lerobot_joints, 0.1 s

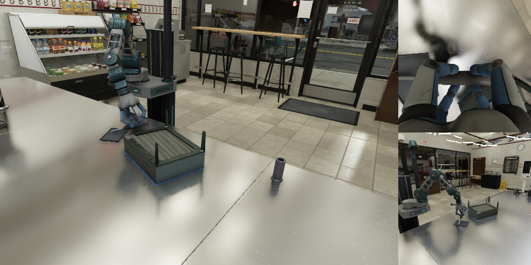R joints -34 1 36 108 -24 27 -29, 467 419 827, -11 36 -93, 28 91 32, 40, tips 0 -30 155, 29 0 155, 0 29 155, -29 0 155. Torso joints 573. Base. Camera 1318 1384 1358, -76 -51 -41, -58 82 5
{"j1.pos": -34.1, "j2.pos": 0.7, "j3.pos": 36.0, "j4.pos": 108.1, "j5.pos": -24.1, "j6.pos": 27.1, "j7.pos": -28.5, "grip.pos": 25, "thumb_x.pos": 0.0, "thumb_y.pos": -30.3, "thumb_z.pos": 155.1, "index_x.pos": 29.2, "index_y.pos": 0.0, "index_z.pos": 155.0, "middle_x.pos": 0.0, "middle_y.pos": 28.7, "middle_z.pos": 155.2, "ring_x.pos": -28.7, "ring_y.pos": 0.0, "ring_z.pos": 154.6, "t1.pos": 572.5, "forward.pos": 0.0, "left.pos": 0.0, "turn_left.pos": 0.0}

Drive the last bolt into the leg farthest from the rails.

{"j1.pos": -34.3, "j2.pos": 0.5, "j3.pos": 32.5, "j4.pos": 115.5, "j5.pos": -21.9, "j6.pos": 18.1, "j7.pos": -30.6, "grip.pos": 16, "thumb_x.pos": 1.0, "thumb_y.pos": -14.3, "thumb_z.pos": 149.1, "index_x.pos": -4.8, "index_y.pos": 2.0, "index_z.pos": 135.0, "middle_x.pos": 7.0, "middle_y.pos": -3.3, "middle_z.pos": 137.2, "ring_x.pos": -1.7, "ring_y.pos": 2.0, "ring_z.pos": 140.6, "t1.pos": 572.6, "forward.pos": 0.0, "left.pos": 0.0, "turn_left.pos": 0.0}
